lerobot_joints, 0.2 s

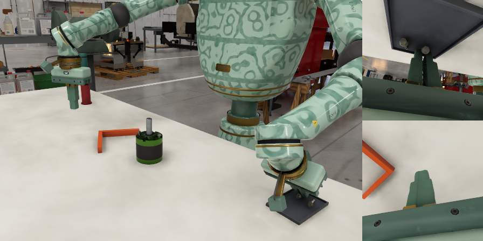R joints 67 36 -76 68 98 -94 29, 545 -274 102, 0 0 -100, 52 -86 0, 0. L joints 39 38 -49 59 118 -143 67, 334 390 20, -67 2 -74, -2 -100 0, 4. Torso joints 380. Base. Camera 915 600 367, -66 -68 -33, -72 69 3
{"right_j1.pos": 66.6, "right_j2.pos": 35.5, "right_j3.pos": -75.9, "right_j4.pos": 68.5, "right_j5.pos": 98.1, "right_j6.pos": -94.4, "right_j7.pos": 29.2, "right_grip.pos": 0, "left_j1.pos": 38.9, "left_j2.pos": 38.0, "left_j3.pos": -49.3, "left_j4.pos": 58.7, "left_j5.pos": 117.8, "left_j6.pos": -142.8, "left_j7.pos": 66.7, "left_grip.pos": 3, "t1.pos": 379.5, "forward.pos": 0.0, "left.pos": 0.0, "turn_left.pos": 0.0}

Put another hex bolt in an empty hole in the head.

{"right_j1.pos": 66.5, "right_j2.pos": 35.5, "right_j3.pos": -75.9, "right_j4.pos": 68.5, "right_j5.pos": 98.1, "right_j6.pos": -94.3, "right_j7.pos": 29.2, "right_grip.pos": 0, "left_j1.pos": 38.9, "left_j2.pos": 38.0, "left_j3.pos": -49.2, "left_j4.pos": 58.5, "left_j5.pos": 117.6, "left_j6.pos": -142.8, "left_j7.pos": 66.5, "left_grip.pos": 16, "t1.pos": 379.5, "forward.pos": 0.0, "left.pos": 0.0, "turn_left.pos": 0.0}
